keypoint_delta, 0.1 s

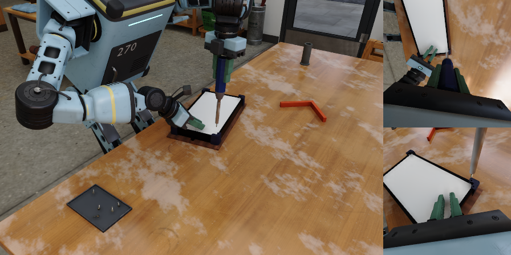R 24 596 933, 71 64 31, 40 0 -92, 15. L 87 404 895, -5 100 -3, 73 2 -69, 30. Base. Camera 645, 0 55 84, 100 0 0

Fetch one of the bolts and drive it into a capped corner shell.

R500501500499502500499502500 L495503493485499523528501482 B500500500
